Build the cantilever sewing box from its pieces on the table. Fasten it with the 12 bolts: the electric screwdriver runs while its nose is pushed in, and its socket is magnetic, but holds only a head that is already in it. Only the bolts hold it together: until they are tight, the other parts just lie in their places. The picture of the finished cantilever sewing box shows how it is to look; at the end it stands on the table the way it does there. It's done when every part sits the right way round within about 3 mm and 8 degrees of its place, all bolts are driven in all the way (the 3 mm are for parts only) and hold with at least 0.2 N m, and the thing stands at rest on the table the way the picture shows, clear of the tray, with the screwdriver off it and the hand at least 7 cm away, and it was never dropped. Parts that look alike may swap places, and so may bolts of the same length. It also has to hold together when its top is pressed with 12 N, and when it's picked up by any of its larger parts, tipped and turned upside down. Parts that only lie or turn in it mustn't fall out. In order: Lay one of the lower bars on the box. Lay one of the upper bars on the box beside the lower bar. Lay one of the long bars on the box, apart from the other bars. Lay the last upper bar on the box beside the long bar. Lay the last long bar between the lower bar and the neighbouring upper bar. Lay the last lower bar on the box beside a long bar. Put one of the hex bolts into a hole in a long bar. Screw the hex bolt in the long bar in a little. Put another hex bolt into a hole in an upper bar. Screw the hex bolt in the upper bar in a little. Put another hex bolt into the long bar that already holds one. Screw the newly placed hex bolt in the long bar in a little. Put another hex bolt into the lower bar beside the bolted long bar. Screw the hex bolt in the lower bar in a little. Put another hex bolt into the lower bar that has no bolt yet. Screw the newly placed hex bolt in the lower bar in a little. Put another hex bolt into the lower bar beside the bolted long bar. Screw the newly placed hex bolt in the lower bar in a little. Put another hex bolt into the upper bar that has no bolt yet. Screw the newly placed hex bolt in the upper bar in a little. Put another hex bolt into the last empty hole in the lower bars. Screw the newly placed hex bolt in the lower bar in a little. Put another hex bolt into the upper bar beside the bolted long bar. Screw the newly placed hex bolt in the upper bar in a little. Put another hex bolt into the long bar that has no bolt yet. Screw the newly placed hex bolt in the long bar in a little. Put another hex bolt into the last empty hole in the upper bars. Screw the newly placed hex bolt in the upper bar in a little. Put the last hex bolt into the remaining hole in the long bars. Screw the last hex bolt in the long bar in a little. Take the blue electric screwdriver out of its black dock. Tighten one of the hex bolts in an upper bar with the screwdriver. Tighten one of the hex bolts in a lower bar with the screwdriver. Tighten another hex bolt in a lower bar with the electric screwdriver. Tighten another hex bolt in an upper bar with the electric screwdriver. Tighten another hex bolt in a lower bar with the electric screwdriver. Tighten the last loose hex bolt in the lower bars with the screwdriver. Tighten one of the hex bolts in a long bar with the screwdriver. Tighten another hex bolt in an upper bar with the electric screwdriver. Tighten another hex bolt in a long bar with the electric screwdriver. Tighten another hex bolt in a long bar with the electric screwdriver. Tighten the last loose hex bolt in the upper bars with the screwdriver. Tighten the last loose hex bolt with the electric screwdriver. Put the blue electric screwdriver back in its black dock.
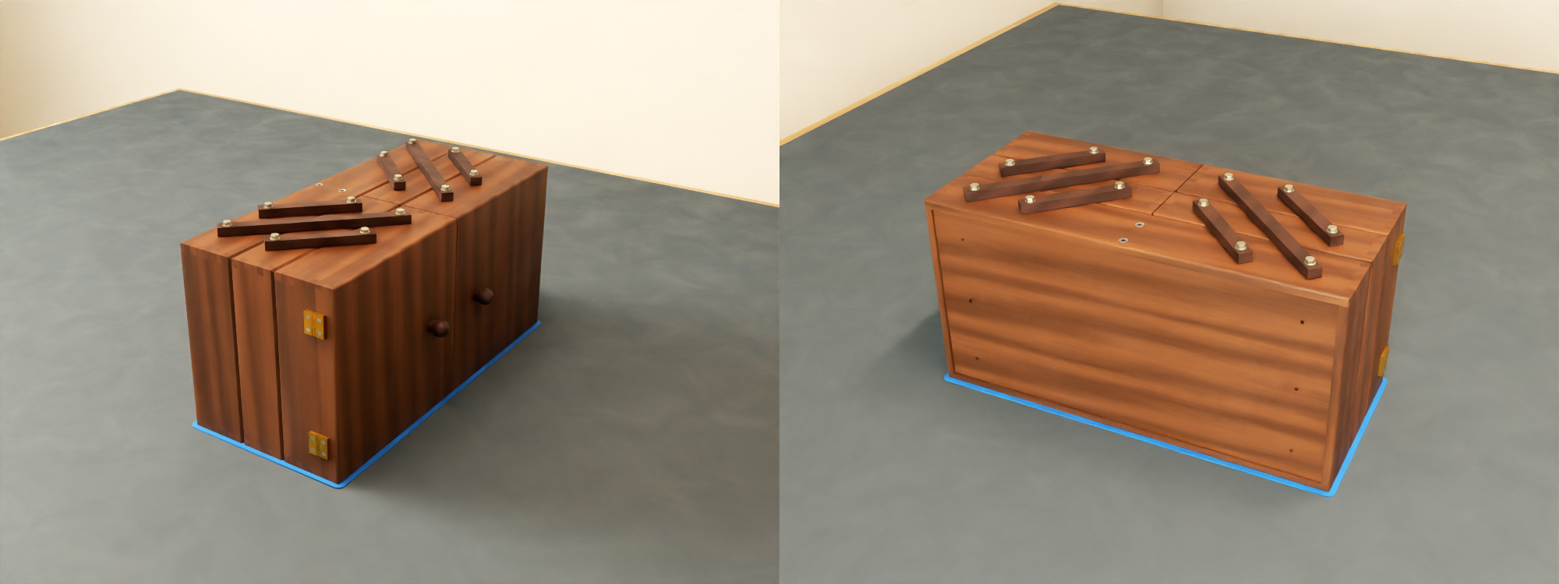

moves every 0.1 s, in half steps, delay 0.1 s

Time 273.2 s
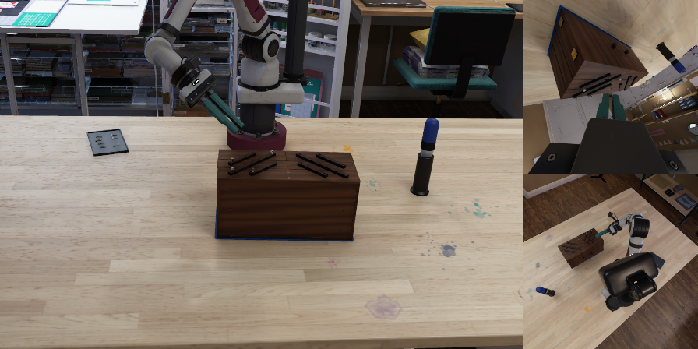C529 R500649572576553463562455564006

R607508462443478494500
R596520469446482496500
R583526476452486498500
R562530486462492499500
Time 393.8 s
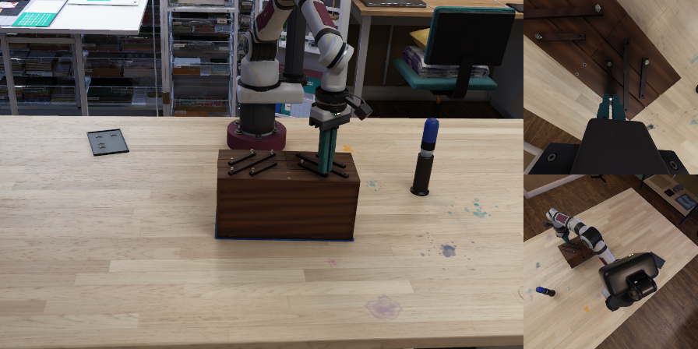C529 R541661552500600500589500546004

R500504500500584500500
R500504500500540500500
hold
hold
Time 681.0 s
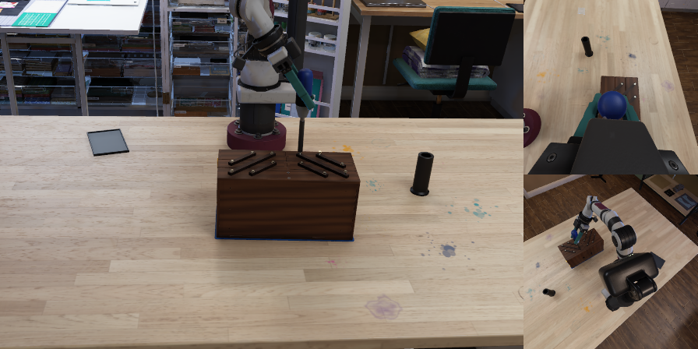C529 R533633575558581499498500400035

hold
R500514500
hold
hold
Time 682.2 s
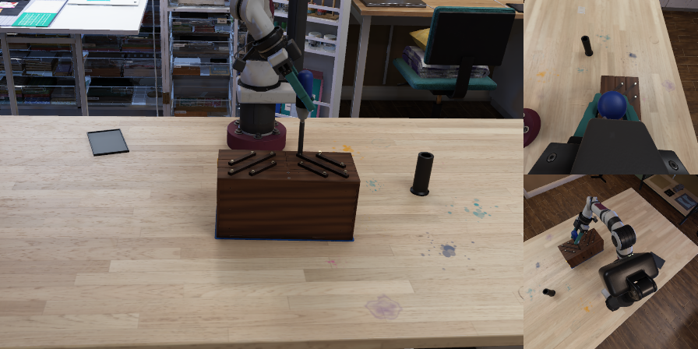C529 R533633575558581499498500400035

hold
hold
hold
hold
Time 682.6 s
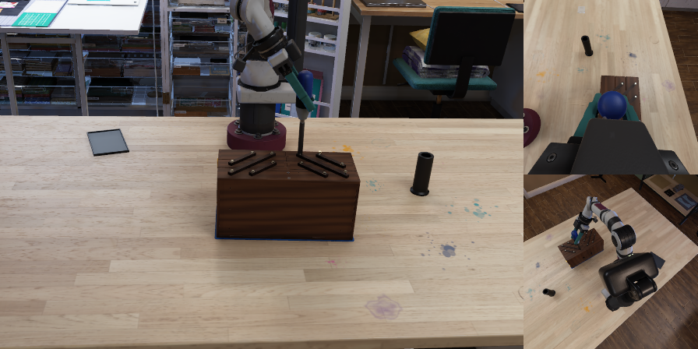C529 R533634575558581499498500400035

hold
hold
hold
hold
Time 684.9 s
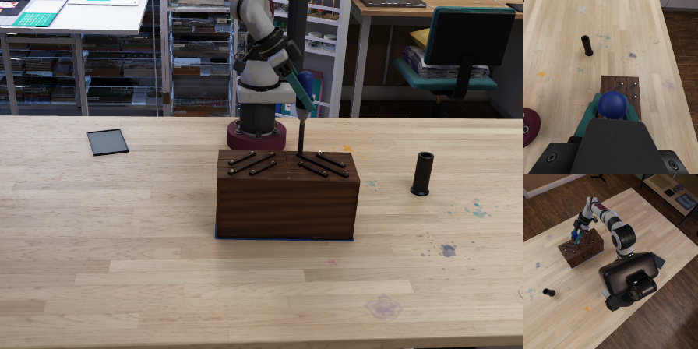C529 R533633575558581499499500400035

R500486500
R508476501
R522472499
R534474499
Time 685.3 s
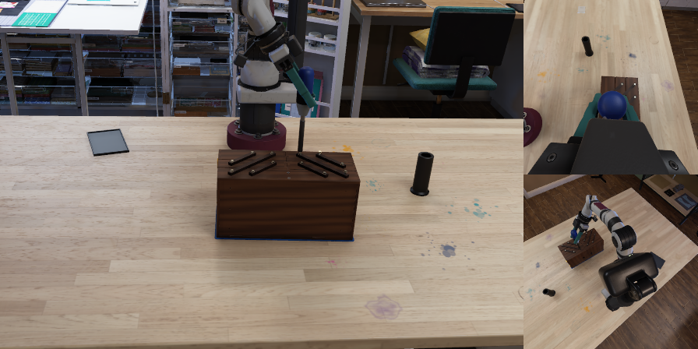C529 R534630575557582499498500400035

R542478500
R540486501
R531494503
R519498500
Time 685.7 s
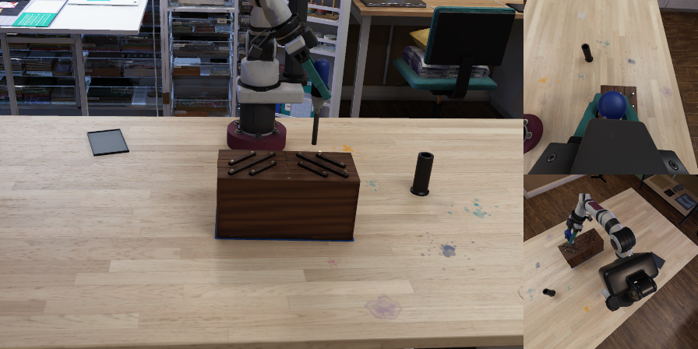C529 R541627575557582499499500400035

R508498501
hold
hold
hold
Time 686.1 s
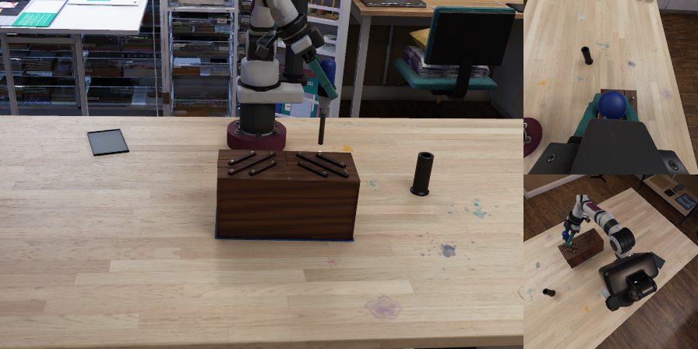C529 R544627575557582499498500400035

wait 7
R498504499
R498510499
R498514499
R498512499
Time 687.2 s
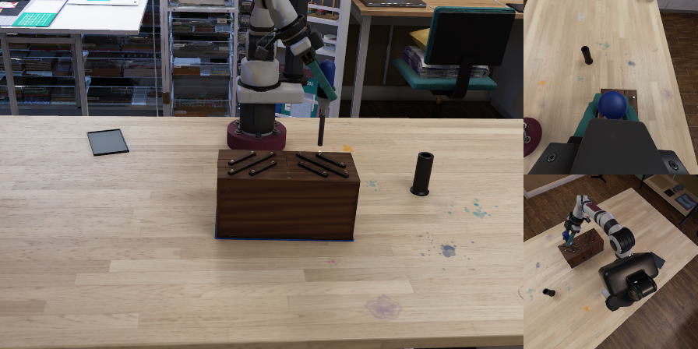C529 R544628575557582499499500400035

R499510502
R499508502
R500504500
R500502500
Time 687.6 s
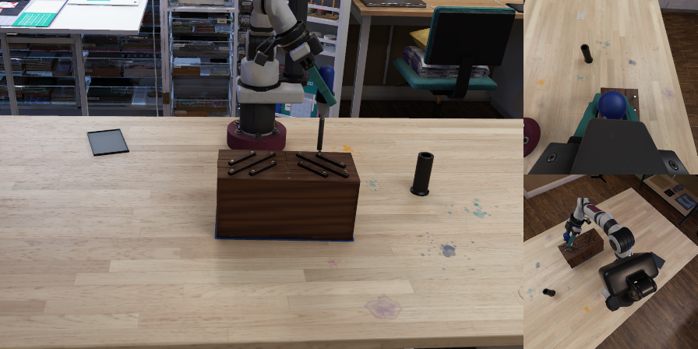C529 R544631575557582499498500400035

R500504500
R500504500
R502504501
R502504501
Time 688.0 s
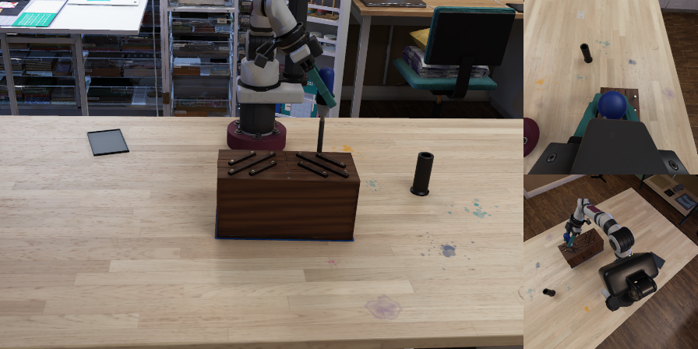C529 R544631575557582499498500400035

R502506501
R500508500
R500510500
hold
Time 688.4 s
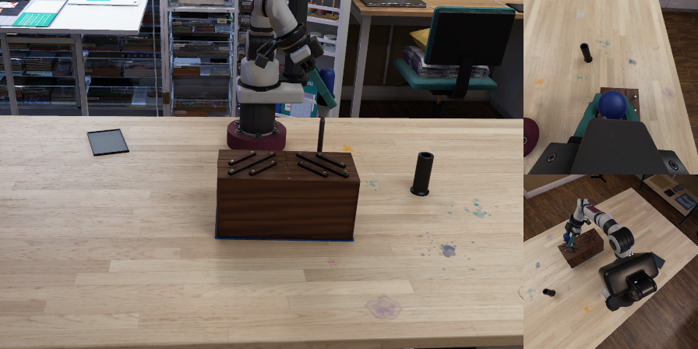C529 R544632575557582499498500400035

R500508500
R498510499
R498510499
hold
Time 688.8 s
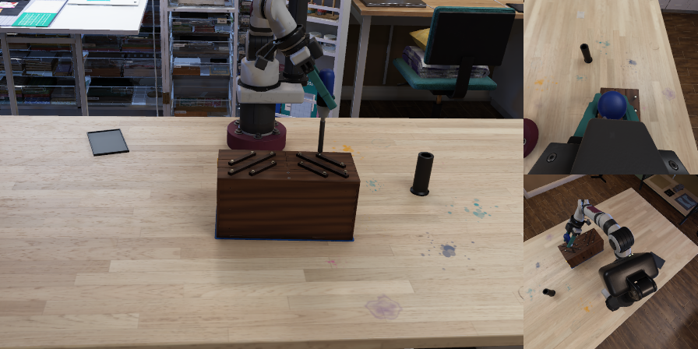C529 R544632575558582499499500400035

hold
hold
R500508500
hold
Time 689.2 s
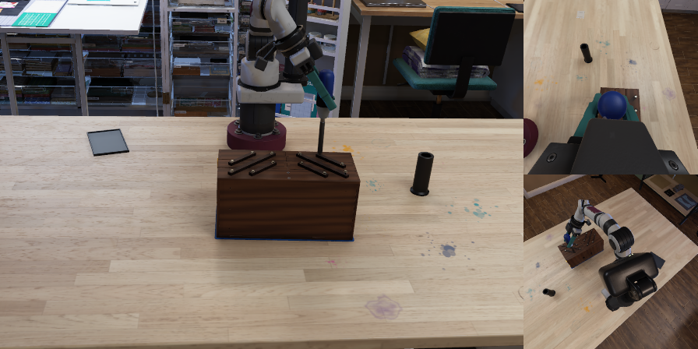C529 R544633575558582499499500400035

hold
R498506499
R498508499
hold
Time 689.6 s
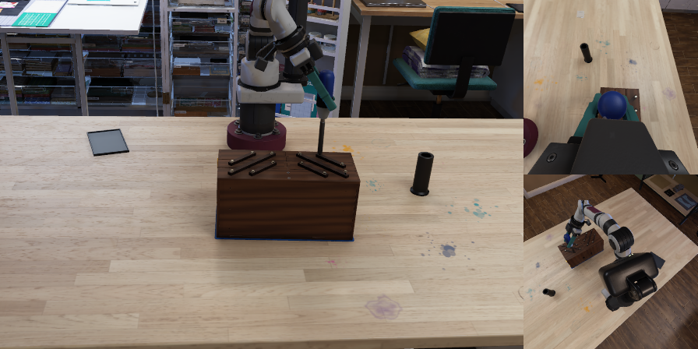C529 R544633575558582499499500400035

hold
hold
hold
R500508500
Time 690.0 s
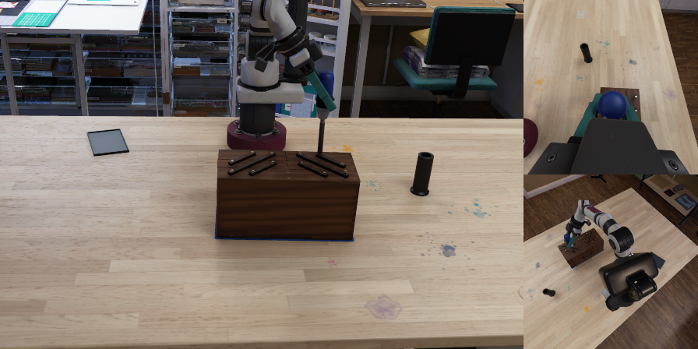C529 R544633575558581499499500400035

hold
hold
hold
R500508500
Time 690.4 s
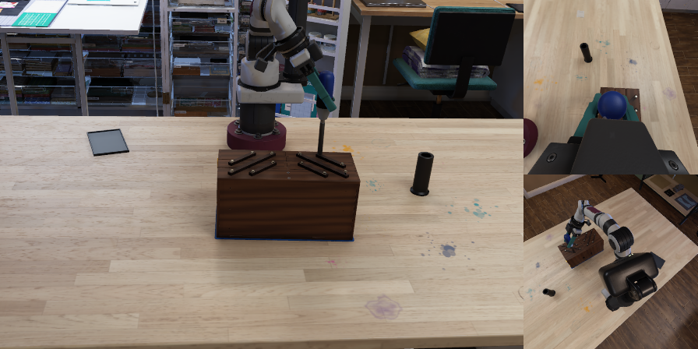C529 R544633575558582499499500400035

hold
hold
hold
R500508500
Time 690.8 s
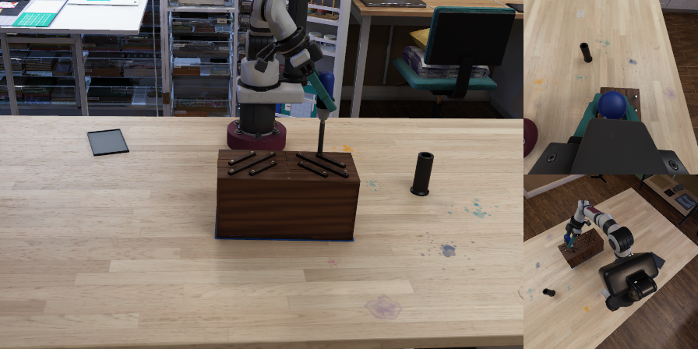C529 R544634575558582499499500400035

hold
R499508497
hold
hold
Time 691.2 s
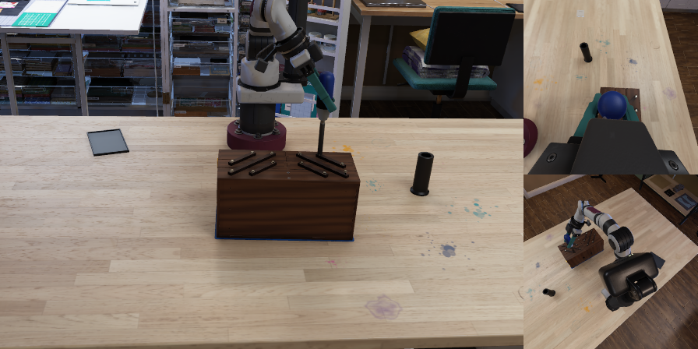C529 R544634575558582500499500400035

R500508500
hold
hold
hold
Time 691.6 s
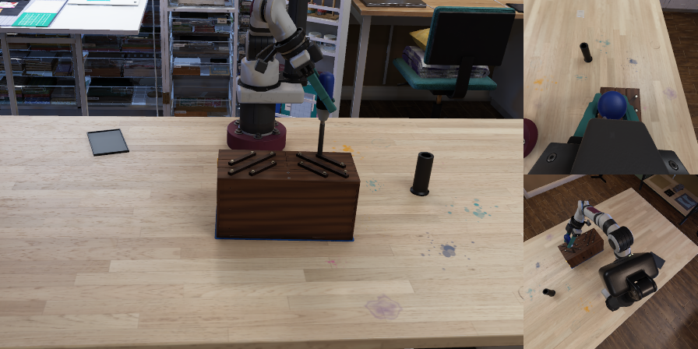C529 R544634575558582499498500400035

hold
hold
hold
hold
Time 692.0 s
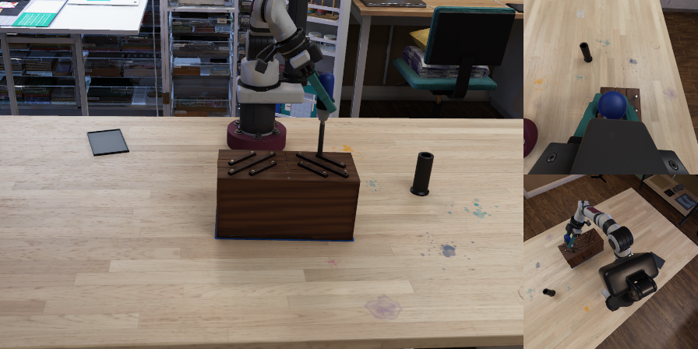C529 R544634575558582499499500400035

hold
hold
hold
hold
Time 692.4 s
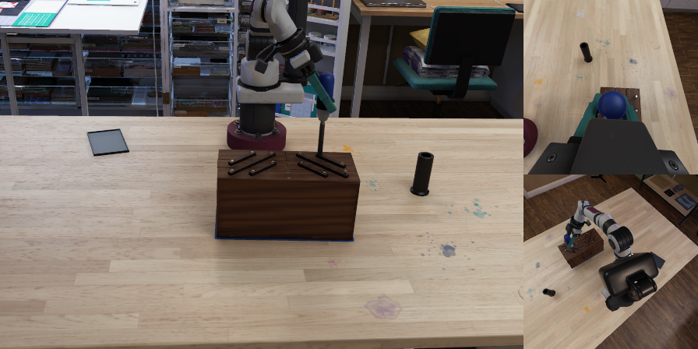C529 R544634575558582499499500400035

hold
hold
hold
hold
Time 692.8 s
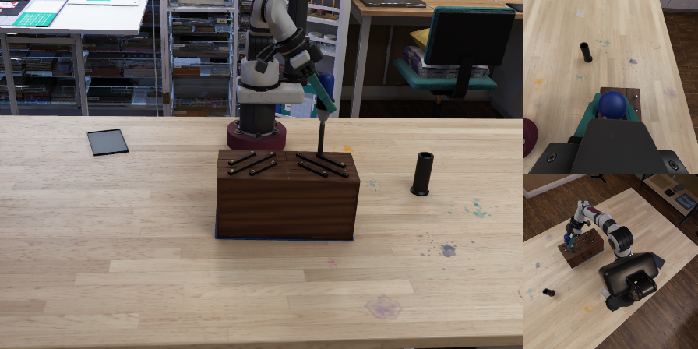C529 R544634575558582499499500400035

hold
hold
hold
hold
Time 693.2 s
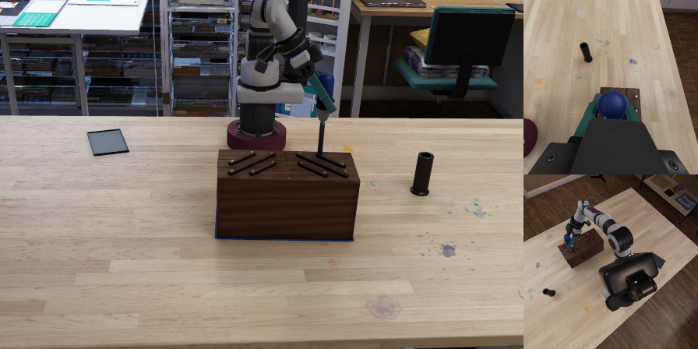C529 R544634575558582499499500400035

hold
R498504499
R498502499
R500498500
R500494500
R499488497
R501480492
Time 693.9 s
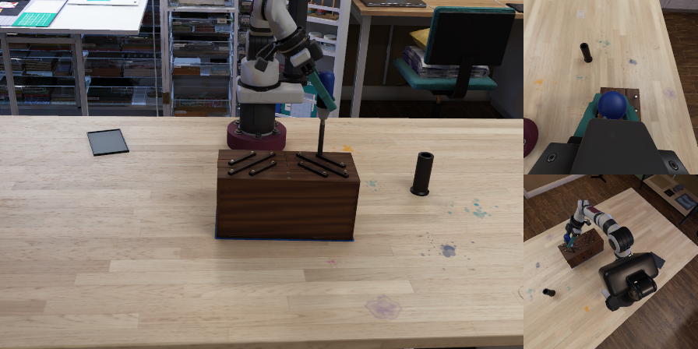C529 R544633575558582499499500400035

R506470479
R515468463
R525470443
R533478431
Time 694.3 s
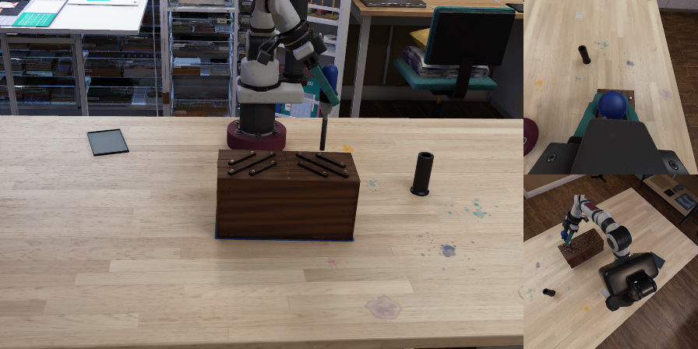C529 R545628571557582499499500400035

R536490430
R535502438
R529506455
R520506473
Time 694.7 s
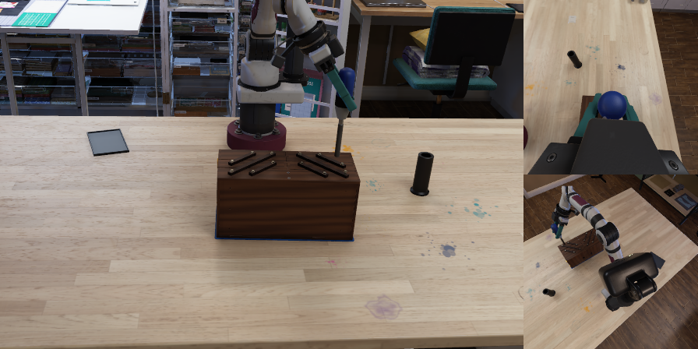C529 R553626556557582500499501400035

R511502487
hold
hold
hold
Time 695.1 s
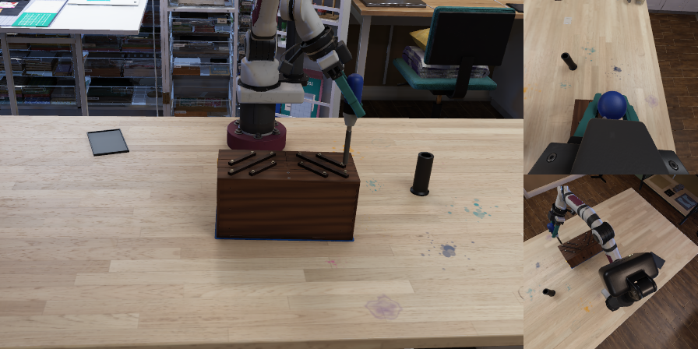C529 R555627553557582499498500400035

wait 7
R500502500
R503506499
R503510499
R501514498
